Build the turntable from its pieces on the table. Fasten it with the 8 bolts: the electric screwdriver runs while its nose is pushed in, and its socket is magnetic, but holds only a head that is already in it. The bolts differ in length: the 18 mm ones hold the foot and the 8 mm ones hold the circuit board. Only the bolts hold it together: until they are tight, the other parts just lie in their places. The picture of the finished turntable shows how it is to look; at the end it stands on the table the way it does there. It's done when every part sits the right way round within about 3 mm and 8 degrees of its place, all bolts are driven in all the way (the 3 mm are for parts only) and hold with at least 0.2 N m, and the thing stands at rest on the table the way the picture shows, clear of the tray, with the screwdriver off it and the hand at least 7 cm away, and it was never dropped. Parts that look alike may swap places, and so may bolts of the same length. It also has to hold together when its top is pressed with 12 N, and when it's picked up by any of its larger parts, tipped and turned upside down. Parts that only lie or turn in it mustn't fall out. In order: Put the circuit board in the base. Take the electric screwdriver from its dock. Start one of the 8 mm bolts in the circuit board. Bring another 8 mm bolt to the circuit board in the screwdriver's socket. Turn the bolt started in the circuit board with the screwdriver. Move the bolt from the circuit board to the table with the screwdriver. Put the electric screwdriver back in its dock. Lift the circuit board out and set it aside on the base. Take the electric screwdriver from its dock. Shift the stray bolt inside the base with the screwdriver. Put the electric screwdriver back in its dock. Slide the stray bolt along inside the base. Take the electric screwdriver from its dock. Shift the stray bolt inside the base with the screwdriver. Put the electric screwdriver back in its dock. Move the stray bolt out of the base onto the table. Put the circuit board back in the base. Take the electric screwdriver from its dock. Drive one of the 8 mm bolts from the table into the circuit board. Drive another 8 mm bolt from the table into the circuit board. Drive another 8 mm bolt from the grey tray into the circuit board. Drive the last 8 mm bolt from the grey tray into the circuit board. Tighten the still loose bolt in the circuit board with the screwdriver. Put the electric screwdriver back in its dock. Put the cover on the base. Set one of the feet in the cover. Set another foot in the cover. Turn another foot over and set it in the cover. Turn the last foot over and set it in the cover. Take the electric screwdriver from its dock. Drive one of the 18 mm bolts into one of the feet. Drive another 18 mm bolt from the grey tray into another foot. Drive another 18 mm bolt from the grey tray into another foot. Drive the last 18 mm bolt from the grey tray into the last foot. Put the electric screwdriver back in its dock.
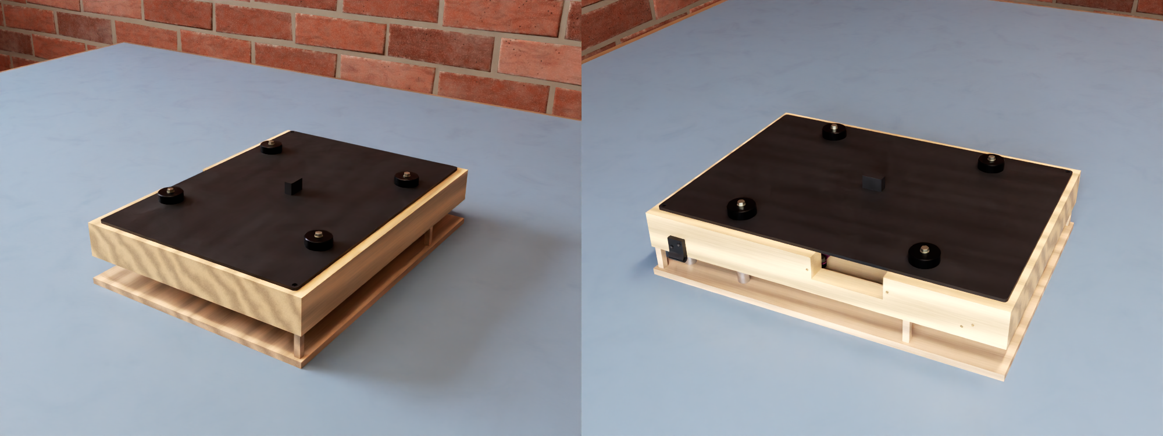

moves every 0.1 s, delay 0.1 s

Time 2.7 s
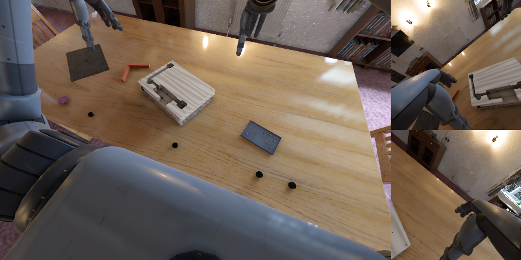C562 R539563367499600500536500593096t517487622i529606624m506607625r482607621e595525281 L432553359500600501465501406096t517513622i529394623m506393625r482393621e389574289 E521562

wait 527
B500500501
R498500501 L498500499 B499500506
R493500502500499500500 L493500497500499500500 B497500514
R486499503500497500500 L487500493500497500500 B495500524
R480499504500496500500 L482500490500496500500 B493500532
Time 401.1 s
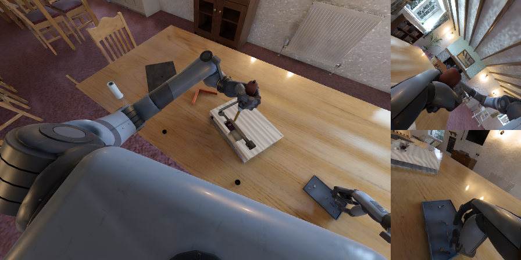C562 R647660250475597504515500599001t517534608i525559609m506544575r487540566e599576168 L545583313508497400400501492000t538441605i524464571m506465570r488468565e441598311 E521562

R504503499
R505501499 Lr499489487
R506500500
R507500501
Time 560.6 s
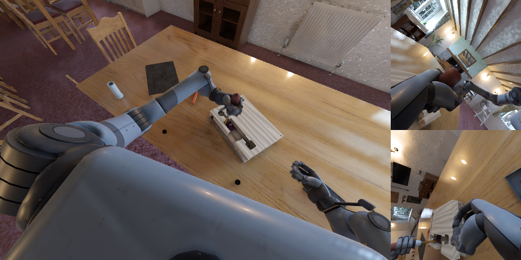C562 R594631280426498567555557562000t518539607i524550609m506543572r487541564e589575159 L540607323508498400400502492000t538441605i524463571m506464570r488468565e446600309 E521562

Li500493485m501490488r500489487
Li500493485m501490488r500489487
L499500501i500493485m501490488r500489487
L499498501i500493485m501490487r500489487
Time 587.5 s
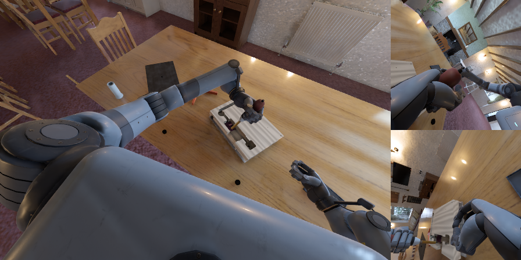C562 R594631281426498567554557562000t518539607i524550609m506543572r487541564e588575159 L552602312478493403405478522000t538441605i524463571m506464570r488468565e463590318 E521562

L498507500i500493486m501490488r500489487
L498509500500500500500i500493486m501490488r500489487
R500500500 L498508499i500493486m501490488r500489487
L499505499i500493486m501490488r500489487
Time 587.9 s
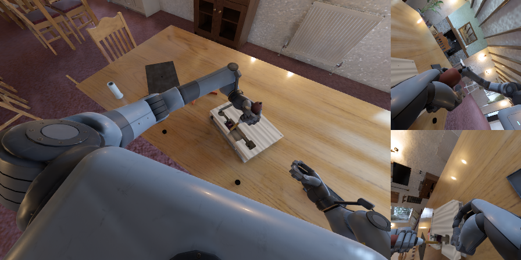C562 R594631281426498567554557562000t518539607i524550609m506543572r487541564e588575159 L551605312479493403405479523000t538441605i524463571m506464570r488468565e463591317 E521562

L499504500i500493486m501490488r500489487
L500504500i500493486m501490488r500489487
L500503499i500493486m501490488r500489487
L499502498i500493486m501490488r500489487
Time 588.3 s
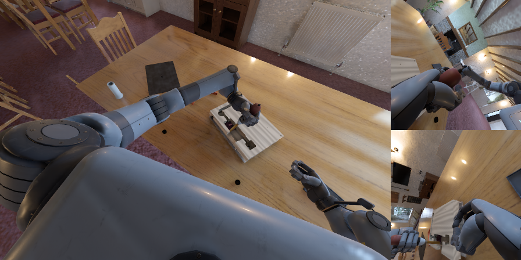C562 R594631281426498567554557562000t518539607i524550609m506543572r487541564e588575159 L551607312478493403405479523000t538441605i524463571m506464570r488468565e464591316 E521562

L498501498i500493486m501490488r500489487
L497501499i500493486m501490488r500489487
Li500493486m501490488r500489487
L497499500i500493486m501490488r500489487
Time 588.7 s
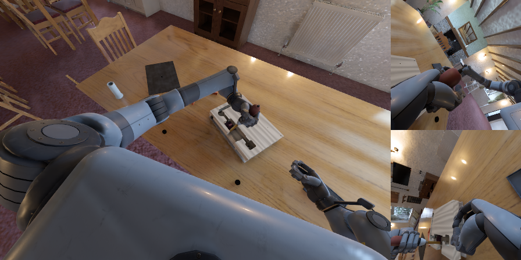C562 R594631281426498567554557562000t518539607i524550609m506543572r487541564e588575159 L550608311478494403405479523000t538441605i524463571m506464570r488468565e463592316 E521562

Li500493486m501490488r500489487
L496499500499499500500i500493486m501490488r500489487
L490498501499499495500i500493486m501490488r500489487
L484498502499499491500i500493486m501490488r500489487e488504499
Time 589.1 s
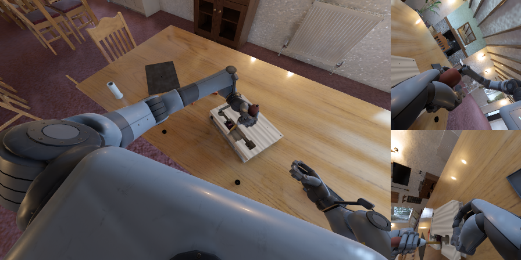C562 R594631281426498567554557562000t518539607i524550609m506543572r487541564e588575159 L548608312478494403404484523000t538441605i524463571m506464570r488468565e462593316 E521562

L482499502499499490500i500493486m501490488r500489487
L483500502499500490500i500493486m501490488r500489487
L486501502499500492500i500493486m501490488r500489487
L490501501499500494500i500493486m501490488r500489487
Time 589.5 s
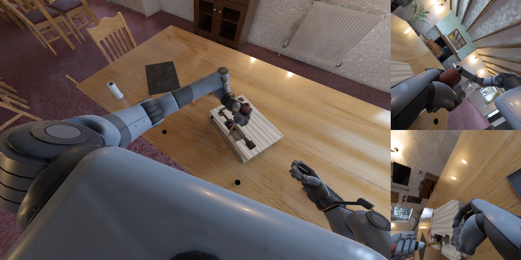C562 R594631281426498567554557562000t518539607i524550609m506543572r487541564e588575159 L541608313477496403403500523000t538441605i524463571m506464570r488468565e458595314 E521562

L494501500i500493486m501490488r500489487
Li500493486m501490488r500489487
Li500493486m501490488r500489487
Li500493486m501490488r500489487
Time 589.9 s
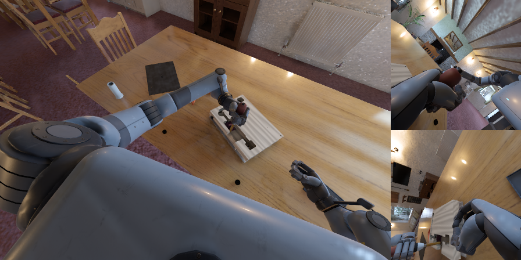C562 R594631281426498567554557562000t518539607i524550609m506543572r487541564e588576159 L540608313477497403403503523000t538441605i524463571m506464570r488468565e457596314 E521562

Li500493486m501490488r500489487
Li500493486m501490488r500489487
Li500493486m501490488r500489487
Li500493486m501490488r500489487
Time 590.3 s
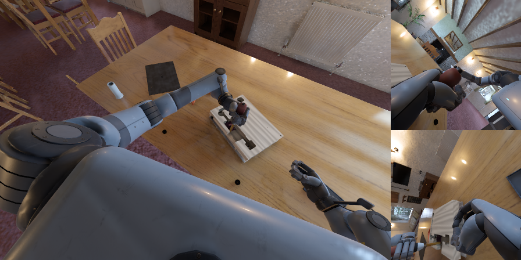C562 R594631281426498567554557562000t518539607i524550609m506543572r487541564e588575159 L540608313476497403403503523000t538441605i524463571m506464570r488468565e457595314 E521562

Li500493486m501490488r500489487
Li500493486m501490488r500489487
Li500493486m501490488r500489487
Li500493486m501490488r500489487
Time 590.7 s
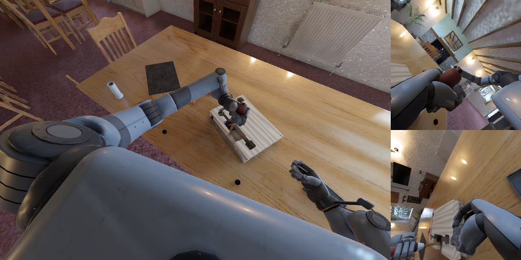C562 R594631281426498567554557562000t518539607i524550609m506543572r487541564e588575159 L540608313476497403403503523000t538441605i524463571m506464570r488468565e457595314 E521562

Li500493486m501490488r500489487
Li500493486m501490488r500489487
Li500493486m501490488r500489487
Li500493486m501490488r500489487
